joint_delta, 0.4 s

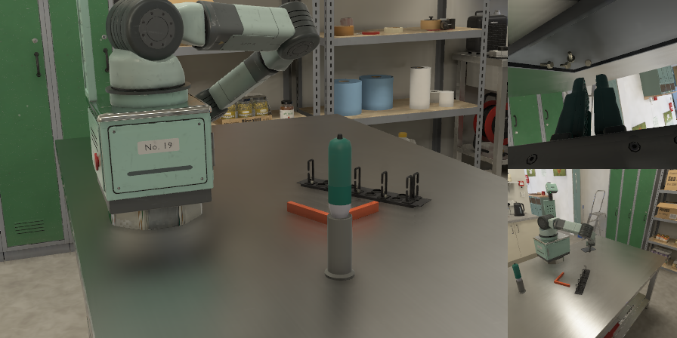R joints -15 91 53 110 -18 7 -92, 68 440 38, -62 56 -56, -67 -74 0, 11. Camera -204 -1332 449, 29 92 -26, 95 -31 -3

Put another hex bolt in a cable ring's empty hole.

R502505495506500480502500
